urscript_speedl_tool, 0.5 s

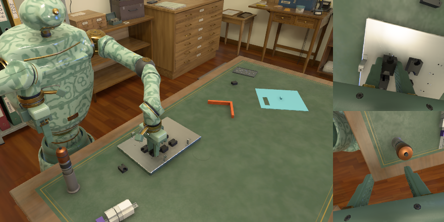R -396 526 637, 0 100 0, 70 0 -72, 60. L -57 726 767, 0 100 1, -70 -1 71, 24. Base. Camera 775, 0 57 82, 100 1 0

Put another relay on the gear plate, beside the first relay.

speedl(in_tool([0.000, 0.000, 0.000, 0.00, 0.00, 0.00]), a=5) # right
rq_move(115) # right
speedl(in_tool([0.000, -0.003, 0.033, 0.00, 0.00, 0.00]), a=5) # left
rq_move(222) # left
set_base([0.000, 0.000, 0.000])
